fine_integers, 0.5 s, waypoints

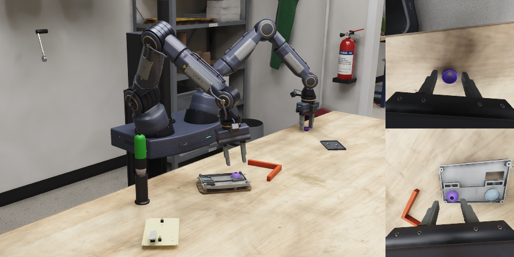R 520 -175 82, 9 12 -99, -58 -80 -15, 46. L 367 546 21, 0 -1 -100, 18 98 -1, 52. Base. Camera 1477 -1374 644, -67 69 -28, 72 70 0
52046,-17504,8182,-28551,9278,-727,4594,36686,54649,2089,-2889,-31251,161,5212,0,0,0

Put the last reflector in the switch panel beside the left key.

52008,-17515,8209,-28552,9283,-724,4648,36769,54608,1897,-2891,-31250,156,1211,-2,13,-1
